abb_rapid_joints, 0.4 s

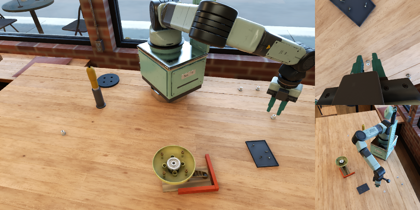R joints -69 75 67 99 -77 65 141, -176 440 112, 1 0 -100, 37 -93 0, 24. Camera 496 680 667, -39 -63 -67, -83 55 -4
MoveAbsJ [-69.1,74.7,66.8,99.1,-77.3,65.5,140.8], vmax, fine, tool0;
g_MoveTo 24.0;

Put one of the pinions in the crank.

MoveAbsJ [-76.9,78.0,65.5,95.2,-79.0,65.0,128.6], vmax, fine, tool0;
